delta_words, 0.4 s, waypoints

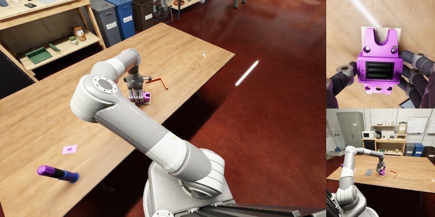R -167 687 587, 0 100 -1, 2 -1 -100, 76, tips 0 -53 175, 30 45 178, 0 46 178, -30 45 178. Base. Camera 748, 0 82 57, 100 0 0

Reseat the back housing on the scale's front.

R down 6 close 15t500526496i500486498m500483498r500486498 B500500501
